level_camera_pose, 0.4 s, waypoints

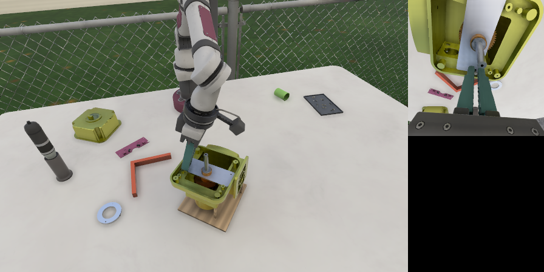R -57 415 381, -26 97 1, -30 -7 -95, 6. Camera 561, -2 65 76, 100 4 0
R486604345474597501470493405006

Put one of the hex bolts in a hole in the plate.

R486605345474597501470493405000
